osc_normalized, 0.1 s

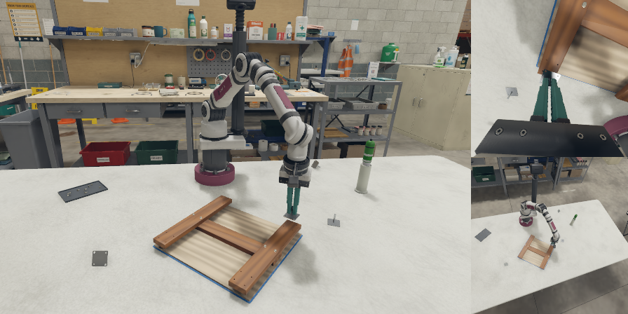R 409 201 840, -13 7 -99, -47 -88 0, 5. Camera 1093 -66 1278, -92 13 -36, 13 99 2

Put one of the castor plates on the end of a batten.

[0.008, 0.002, -0.023, 0.000, 0.000, 0.000, 1.00]
